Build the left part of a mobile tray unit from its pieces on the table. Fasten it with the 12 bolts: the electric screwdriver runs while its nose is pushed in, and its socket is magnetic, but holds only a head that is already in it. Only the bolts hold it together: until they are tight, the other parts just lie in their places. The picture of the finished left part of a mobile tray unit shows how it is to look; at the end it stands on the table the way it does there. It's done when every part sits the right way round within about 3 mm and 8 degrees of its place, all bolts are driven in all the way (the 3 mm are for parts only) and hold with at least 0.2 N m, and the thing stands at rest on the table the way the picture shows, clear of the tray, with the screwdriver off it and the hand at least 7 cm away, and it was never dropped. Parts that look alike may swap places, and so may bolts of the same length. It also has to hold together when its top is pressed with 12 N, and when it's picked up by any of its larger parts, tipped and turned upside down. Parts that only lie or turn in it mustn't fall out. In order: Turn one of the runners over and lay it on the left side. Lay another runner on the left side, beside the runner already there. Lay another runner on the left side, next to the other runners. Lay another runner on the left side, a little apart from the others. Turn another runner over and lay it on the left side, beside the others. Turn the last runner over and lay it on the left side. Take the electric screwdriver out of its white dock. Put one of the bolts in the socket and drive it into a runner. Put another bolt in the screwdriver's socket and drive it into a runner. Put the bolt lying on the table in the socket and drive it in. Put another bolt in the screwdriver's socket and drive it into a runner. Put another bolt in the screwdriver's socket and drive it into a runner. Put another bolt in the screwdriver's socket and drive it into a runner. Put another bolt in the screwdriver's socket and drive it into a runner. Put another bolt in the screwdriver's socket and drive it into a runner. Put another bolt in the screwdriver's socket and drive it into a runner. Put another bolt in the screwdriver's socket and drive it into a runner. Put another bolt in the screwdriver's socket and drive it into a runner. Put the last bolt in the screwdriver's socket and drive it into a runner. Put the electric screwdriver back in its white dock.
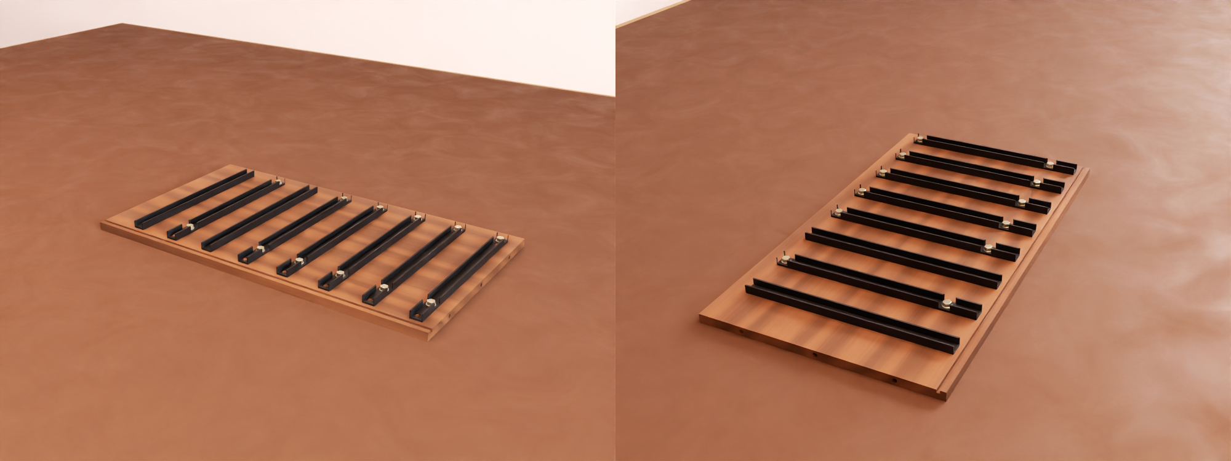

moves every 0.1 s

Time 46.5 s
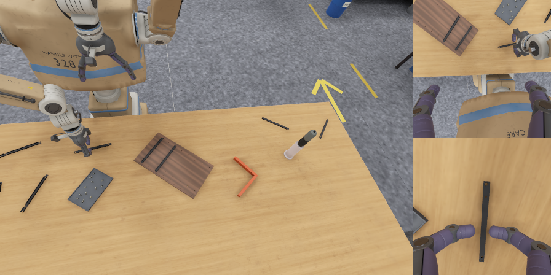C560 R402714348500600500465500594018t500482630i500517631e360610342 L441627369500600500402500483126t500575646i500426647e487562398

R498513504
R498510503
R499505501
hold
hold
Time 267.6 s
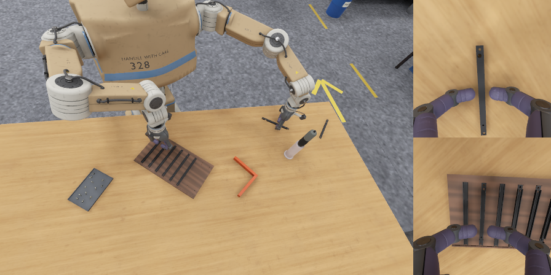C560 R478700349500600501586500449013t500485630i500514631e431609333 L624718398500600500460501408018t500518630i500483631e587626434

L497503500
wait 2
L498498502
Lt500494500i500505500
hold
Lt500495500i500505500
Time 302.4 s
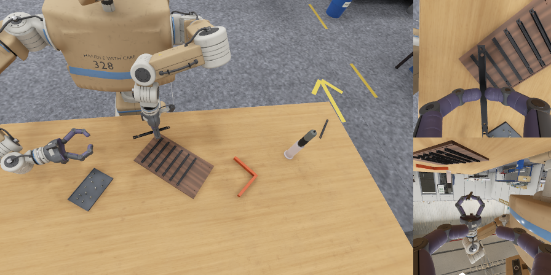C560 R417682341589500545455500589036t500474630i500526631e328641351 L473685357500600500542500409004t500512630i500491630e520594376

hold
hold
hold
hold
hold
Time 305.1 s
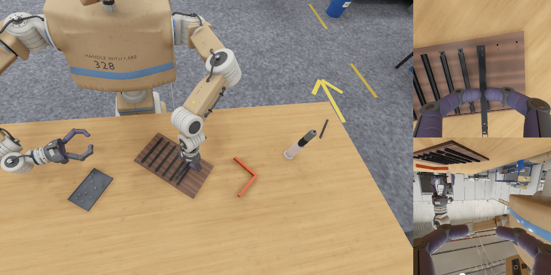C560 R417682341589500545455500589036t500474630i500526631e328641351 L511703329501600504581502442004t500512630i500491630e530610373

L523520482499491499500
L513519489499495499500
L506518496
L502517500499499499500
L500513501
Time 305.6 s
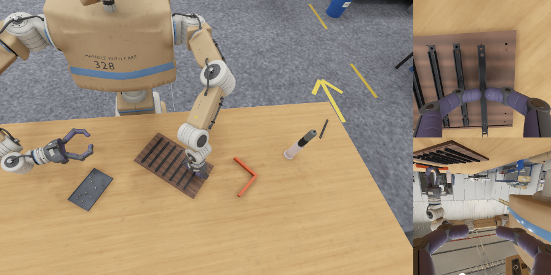C560 R417682341589500545455500589036t500474630i500526631e328641351 L516713325502600504585500448004t500512630i500491630e527619371

hold
hold
hold
L501499502
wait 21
L501499502
L503501504499499501500
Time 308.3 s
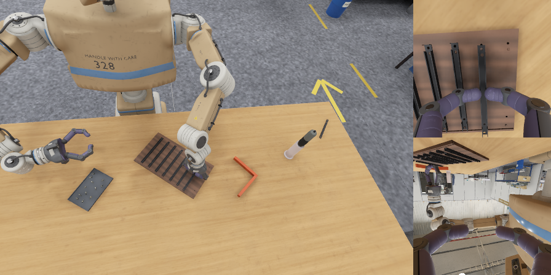C560 R417682341589500545455500589036t500474630i500526631e328641351 L516715324502600503585500448004t500512630i500491630e527620371

L504502505
L503501504499499500500
hold
hold
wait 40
L501500502
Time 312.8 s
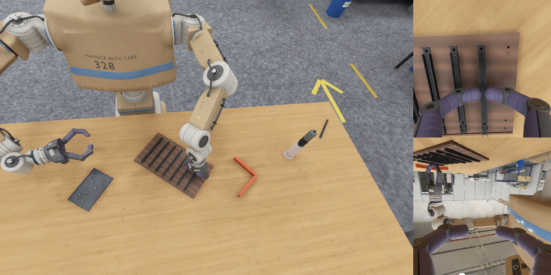C560 R417682341589500545455500589036t500474630i500526631e328641351 L517715325502600502586500449004t500512630i500491630e529620372

hold
L501500501
hold
L500500501
hold
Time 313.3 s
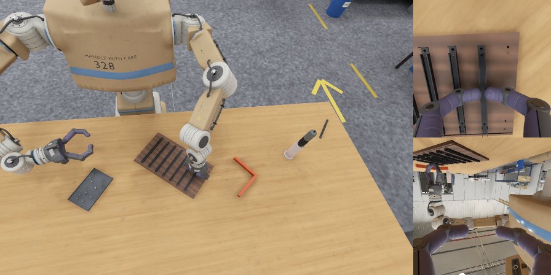C560 R417682341589500545455500589036t500474630i500526631e328641351 L517716325502600502586500449004t500512630i500491630e529621371

L501499502
hold
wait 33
L500498502
L500497502
L500497502
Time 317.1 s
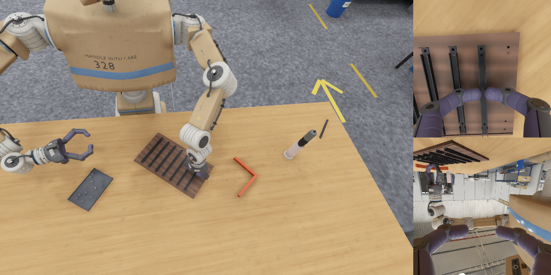C560 R417682341589500545455500589036t500474630i500526631e328641351 L517716325502600502586499449004t500512630i500491630e529621372

hold
L499499502
L499500502
L500500502
L501500502
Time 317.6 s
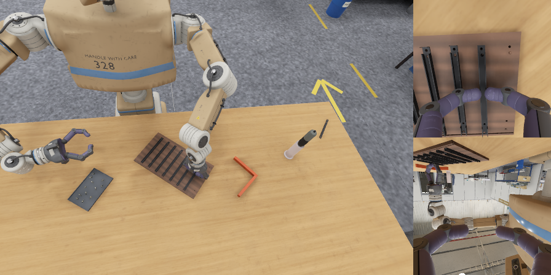C560 R417682341589500545455500589036t500474630i500526631e328641351 L517716325502600502586500449004t500512630i500491630e529621371

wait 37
L500499502
L500500502
hold
hold
hold
hold
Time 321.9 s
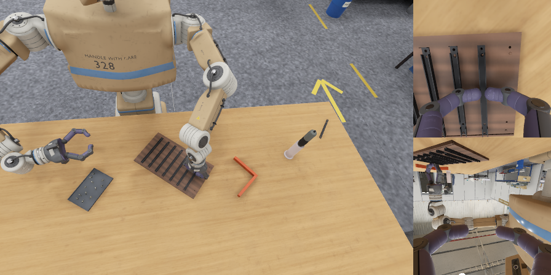C560 R417682341589500545455500589036t500474630i500526631e328641351 L517716325502600502586499449004t500512630i500491630e529621372

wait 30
L501500502
Lt500497498i500505497
L501500502t500499500i500501500
Lt500502500i500498500
Lt500504500i500496500
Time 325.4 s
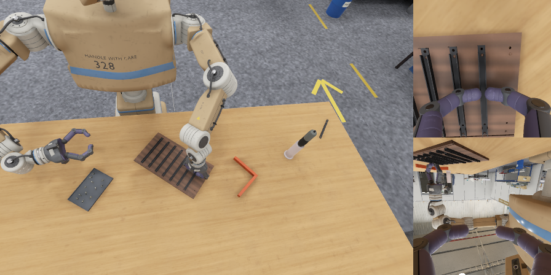C560 R417682341589500545455500589036t500474630i500526631e328641351 L517717326502600502586500449004t500512630i500491630e529621372

hold
Lt500501500i500497500
hold
Li500498500
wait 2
L501496502
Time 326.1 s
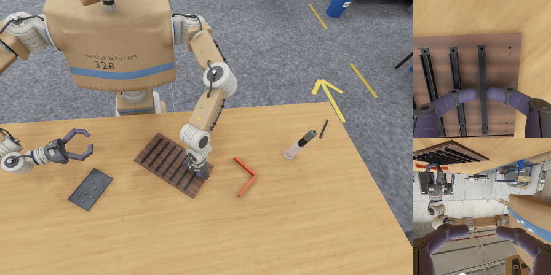C560 R417682341589500545455500589036t500474630i500526631e328641351 L517717326502600502586500449012t500515630i500486630e529621372

L501488501
L501478501
L501469501
L501466502
L501471503
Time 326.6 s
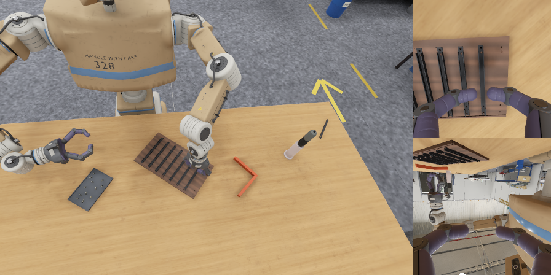C560 R417682341589500545455500589036t500474630i500526631e328641351 L517704325502600501586499449012t500515630i500486630e531614373

L501479503
L500490502
hold
hold
hold
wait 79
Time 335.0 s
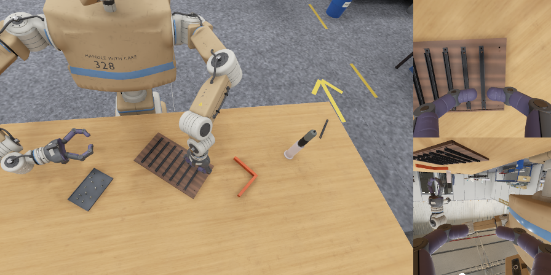C560 R417682341589500545455500589036t500474630i500526631e328641351 L517700326502600502586500449012t500515630i500486630e531611374

L500499508
L498499519
L495499532
L492499541
L493499540
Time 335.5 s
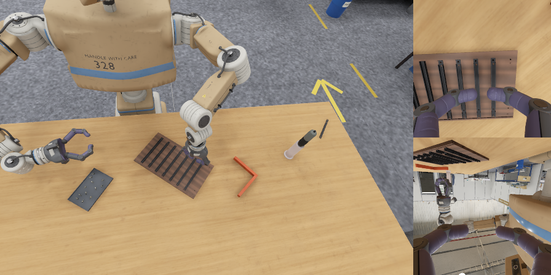C560 R417682341589500545455500589036t500474630i500526631e328641351 L515700337502600501586499449012t500515630i500486630e539609378

L495498534
L497498522
hold
hold
L500499501
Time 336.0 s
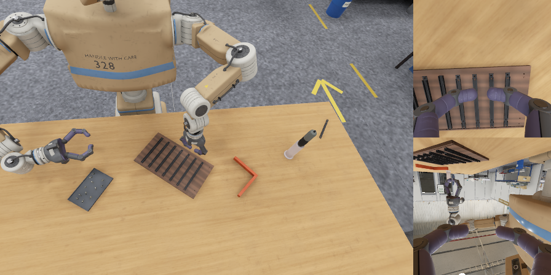C560 R417682341589500545455500589036t500474630i500526631e328641351 L513700346502600502586499449012t500515630i500486630e544609381

hold
hold
B500507502
B501520505
B502535507
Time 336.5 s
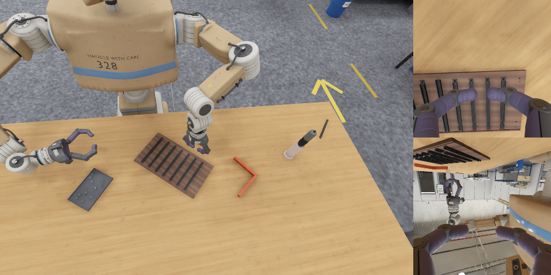C560 R422682342589500546454500589036t500474630i500526631e332641351 L518700347502600502587499450012t500515630i500486630e548609383

B503547510
B503555512
B503560514
B503561514
B503560514
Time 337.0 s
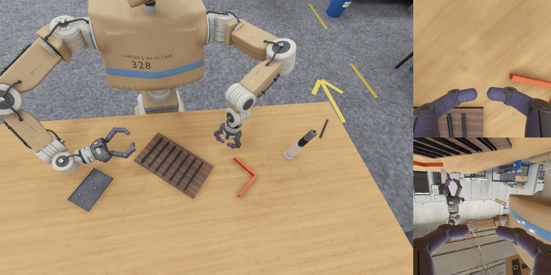C560 R457682347587500550450500587036t500474630i500526631e364641351 L552700356502600502589500454012t500515630i500486630e578609392

B503552512
B503542510
B502530507
B501515503
B501510502
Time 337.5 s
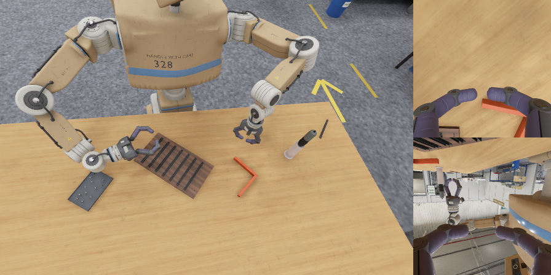C560 R475682350585500552448500585036t500474630i500526631e385641352 L570700362501600502590500456012t500515630i500486630e598609400

B502517504
B504531508
B506544511
B507553513
B508559514
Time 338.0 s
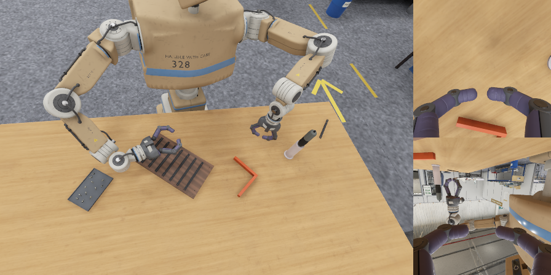C560 R499682353583500555445500583036t500474630i500526631e406641352 L594700369501600502591500460012t500515630i500486630e617609407

B508562515
B507558515
B507553514
B506544511
B504531508
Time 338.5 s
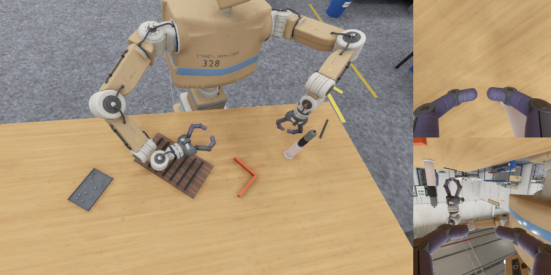C560 R530682359581500559441500581036t500474630i500526631e439641353 L624700379501600502593500464012t500515630i500486630e647609418

B502517504
hold
hold
hold
hold
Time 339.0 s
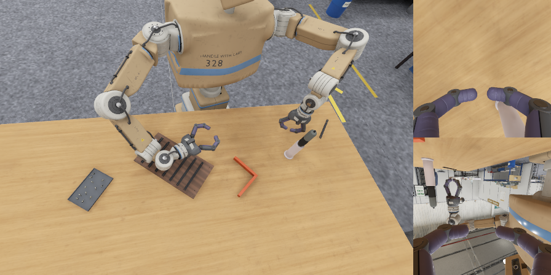C560 R533682359580500559441500580036t500474630i500526631e444641354 L626700380501600502593499464012t500515630i500486630e652609420

hold
hold
hold
hold
hold
hold
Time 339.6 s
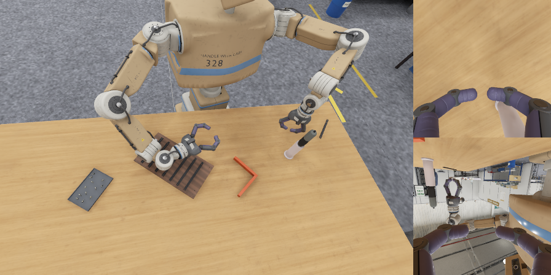C560 R533682359580500559441500580036t500474630i500526631e444641354 L626700380501600502593500464012t500515630i500486630e651609420

hold
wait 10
L504499502t500503500i500497500
L514499506500501500500
L526498510500502500500
L538497514499504500500
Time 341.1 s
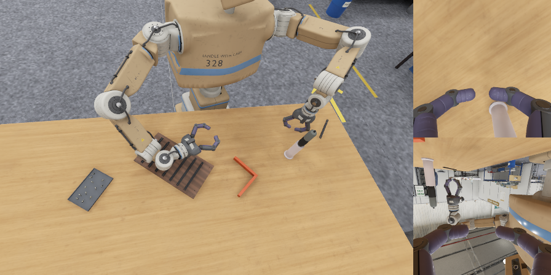C560 R532682359580500559441500580036t500474630i500526631e444641354 L634700382501600502593500462018t500518630i500483630e655609423

L547497516499504501500
L551499517500504501500
L552501516500505500500
L552503514499505500500e514501522
L551504513499505500500
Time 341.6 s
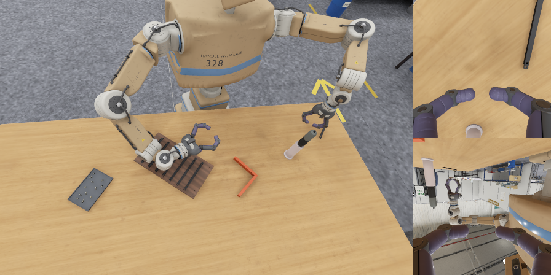C560 R533682359580500559441500580036t500474630i500526631e444641354 L660701391500600501589501454018t500518630i500483630e665610438

L550506514500505499500
L548508514500504499500
L549512515499504499500
L546514515499504500500e506516507
L538513512499504500500
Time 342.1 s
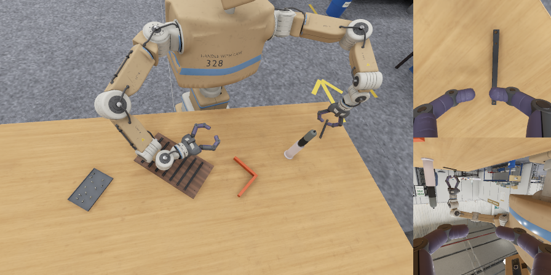C560 R533682359580500559441500580036t500474630i500526631e444641354 L685707399499600500585501448018t500518630i500483630e670614446

L529513509500503499500e502517498
L516513504
L506512502
L501506501
hold
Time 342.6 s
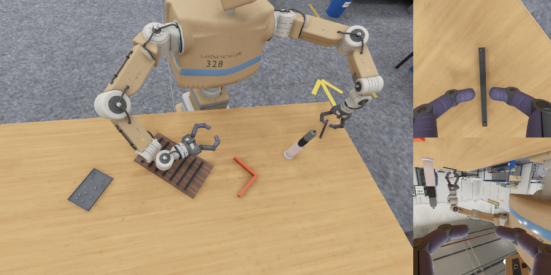C560 R533682359580500559441500580036t500474630i500526631e443641354 L692713401500600501584500446018t500518630i500483630e670620445

hold
hold
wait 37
L499500500
L498506498
L498512497
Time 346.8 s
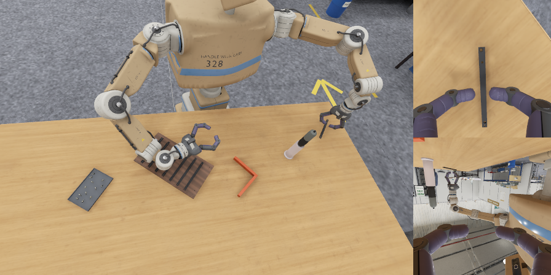C560 R533682359580500559441500580036t500474630i500526631e443641354 L691714400500600500584500446018t500518630i500483630e670621445

L498512499
L498509501
L499503501
hold
hold
Lt500496500i500502500
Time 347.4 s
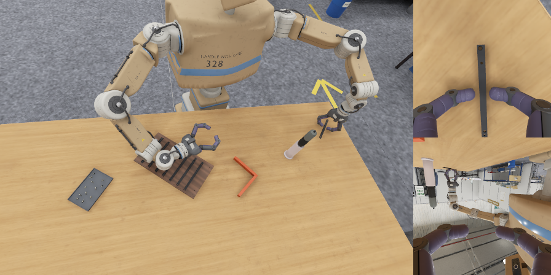C560 R533682359580500559441500580036t500474630i500526631e443641354 L691719400500600500584500446018t500518630i500483630e670623443

Lt500494500i500504500
Li500504500
Lt500496500i500504500
Li500504500
Lt500497500i500504500
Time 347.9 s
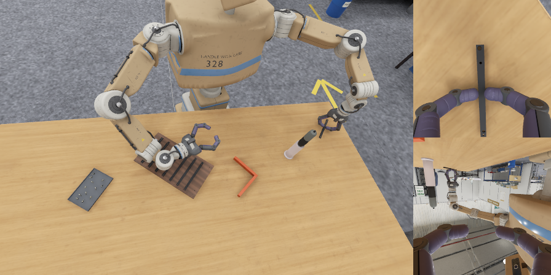C560 R533682359580500559441500580036t500474630i500526631e443641354 L691719400500600500584500446006t500511630i500488630e670623443

Lt500497500i500504500
Lt500501499i500501499
Lt500499498i500504497
Li500505497
Lt500497499
Li500505498
Lt500496498
Li500507497
Lt500495497
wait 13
Li500507496
hold
hold
hold
hold
Lt500495498
hold
hold
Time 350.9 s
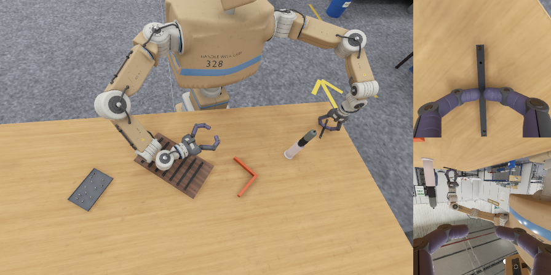C560 R533682359580500559441500580036t500474630i500526631e443641354 L691718400500600500584500446004t500510630i500490630e670623443

Li500508496
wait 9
R500499501503500502500t500501500i500499500 L499494501
R503499502509500506500 L499483501
R505499503514500510500 L494472500
R506499503518500513500 L485466499499501500500t500495497
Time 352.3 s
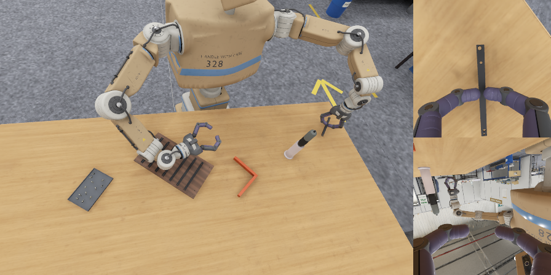C560 R534682360580500560442482579034t500474630i500525631e444642354 L690711399500600500584500446004t500510630i500490630e670620445

R506499502520500514500 L473468498500503500500
R507499502521500514500 L461473496501504500500
R507499502522500515500 L452478494501505500500
R506499502521500515500 L449480495500505501500e495485493
R506499502521500514500 L449480496500505501500
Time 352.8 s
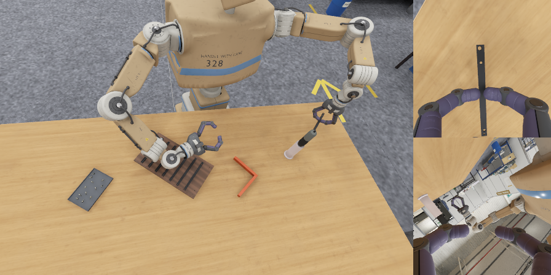C560 R538682360580500560453439564034t500475630i500525631e444643354 L669698396501600499580499439004t500510630i500490630e670612447

R507500503521500514500 L448479496500505501500e489479486
R507501503521500515500 L448481496501505501500
R507499503520500515500 L449482495501505501500
R508499503521500514500 L447484494501505501500e480481477
R508500502521501514500 L446488494500505501500i500507496
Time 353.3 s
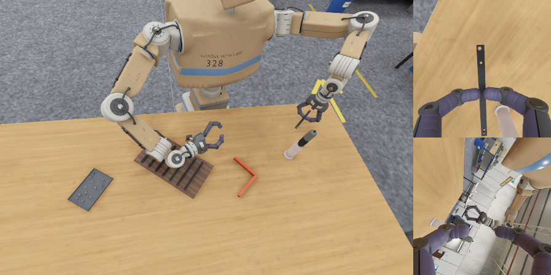C560 R542683362580500560474410534034t500475630i500525631e446645354 L642690392501600500574499432004t500510630i500490630e663603439

R507500502520500514500 L445489495500505501500e476485473
R507499502520500514500 L445491496500505501500
R507499502521500515500 L444492496500506501500
R507500503521500515500 L447494497501505501500
R507498503521500515500 L446494497501505501500
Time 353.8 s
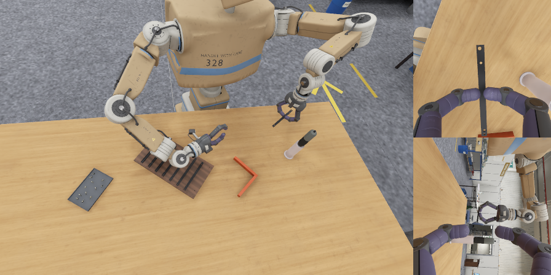C560 R546683362580500560502400498034t500475630i500525631e447648354 L613686388501600500567500426004t500510630i500490630e650597424

R508499503521500514500 L446495498500505501500e464495475
R507500503521500514500 L447496497500505501500
R507500504521500515500 L449497496500505501500
R507500503520500515500 L456498496500504501500t500495496
R508500503521500514500e507503498 L467498498500503501500
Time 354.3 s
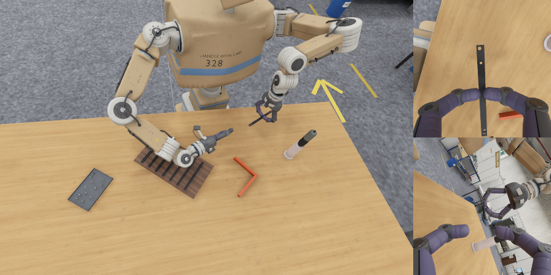C560 R550684363580500560528412463034t500475630i500525631e449650354 L588685384501600501561500421004t500510630i500490630e631595411

R509499503521500514500 L481498500499502501500
R509498503521500515500 L492498501
R508498502521500515500
R507498502520500514500
R508499502520501514500 L501499501
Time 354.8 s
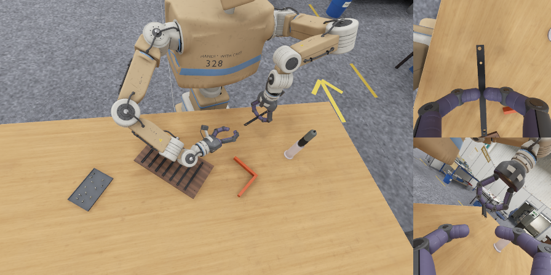C560 R554683364580500560549442435034t500475630i500525631e452652354 L584685384500600500560500420004t500510630i500490630e628596410

R509500502521501515500
R509500502521500514500
R508499502521500514500
R511500505521500514500
R516500509520500514500
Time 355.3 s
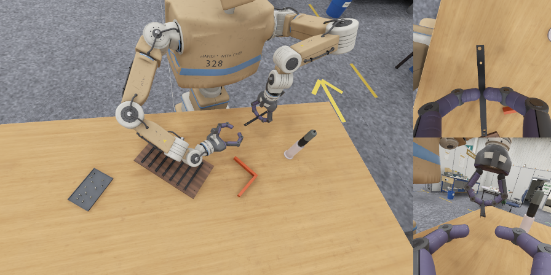C560 R559684365580499560559485421034t500475630i500525631e455656355 L584685384500600500560500420004t500510630i500490630e628596410

R522501514516500511500
R528500520509500507500
R530501523i500498499
R529500521t500504498i500492497
R524499517500501500500t500509496i500485493
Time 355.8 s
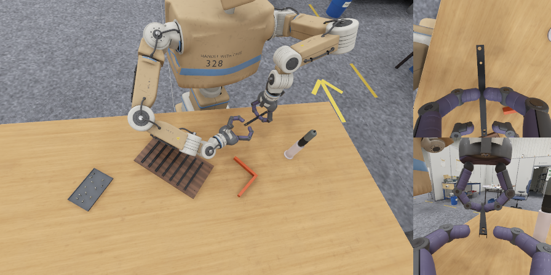C560 R573685375580500560560500420027t500477629i500520629e464661356 L584685384500600500560500420004t500510630i500490630e628596410

R521498515t500512495i500482491e515503500
R518498514t500509497i500488495
R515498513t500495504i500510507
R511499511t500491505i500516509 L500499501500500500500
R506498507t500492504i500516507 Lt500496497
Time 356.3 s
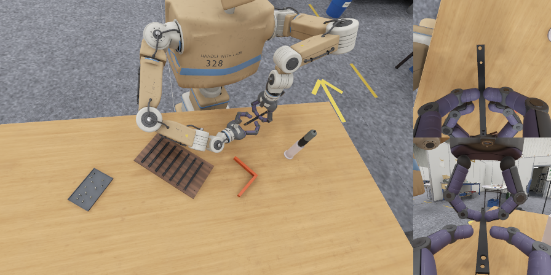C560 R581685381580500560560500420025t500479630i500521631e470663357 L585685384500600500560500420004t500510630i500490630e628596410

Rt500497501i500506502
Ri500499499
Rt500501500
hold
R500499501
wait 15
Lt500496498
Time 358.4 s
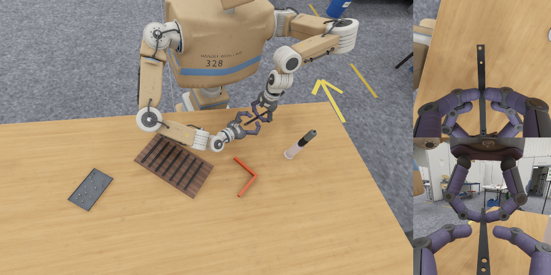C560 R581685381580500560560500420028t500478630i500522631e470663357 L585685384500600500560500420004t500510630i500490630e628596410

Rt500504500i500495500
Li500508495
Ri500495500 Lt500495497
Rt500503500i500495500 Lt500497499i500505498
Ri500495500 Lt500497498
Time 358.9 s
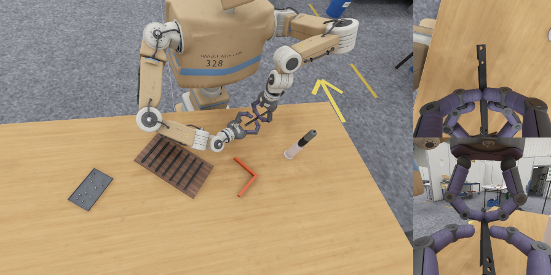C560 R581685381580500560560500420017t500482630i500516631e470663357 L585685384500600500560500420000t500509629i500493628e628596410

Rt500503500i500495500 Lt500497498i500504499
Rt500504500i500500499 Lt500496497i500505498
Rt500504500i500501500 Lt500495497i500506497
Rt500504500
Rt500504500 Li500505498
